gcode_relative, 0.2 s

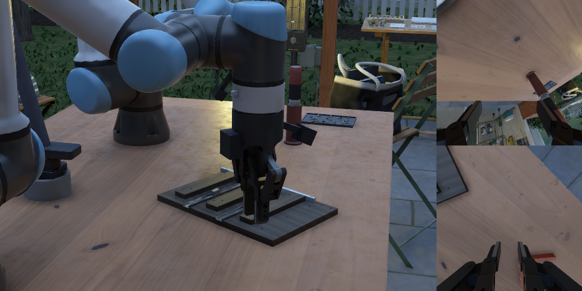R 507 -300 912, 0 1 -100, 64 -77 0, 29. L 421 279 917, 34 50 -80, -54 80 27, 85. Camera 687 -1263 1324, -23 92 -31, 97 24 0

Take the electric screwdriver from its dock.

T1 G91 G1 X0.0 Y-0.1 Z0.0
T2 G91 G1 X-3.1 Y44.1 Z12.3 A1.0 B-8.6 C7.1 S85.4
